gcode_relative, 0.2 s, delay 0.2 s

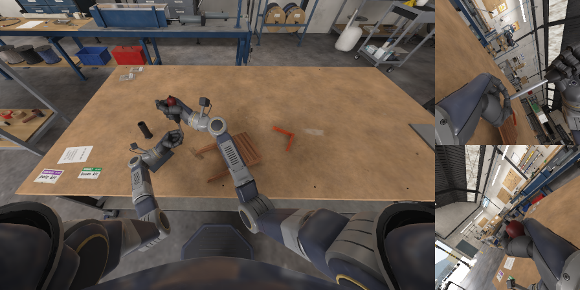R 504 225 345, -23 97 2, 97 23 7, 0, tips 35 65 102, 20 38 68, 6 37 68, -9 32 64, -22 31 61. L 521 153 169, 0 -98 20, -100 0 0, 0, tips 17 -41 106, 19 -53 108, 7 -45 63, -10 -43 56, -22 -41 51. Base. Head 0 55. Camera 106 1 699, 57 0 -82, 0 -100 0

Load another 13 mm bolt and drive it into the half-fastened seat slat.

G4 P0
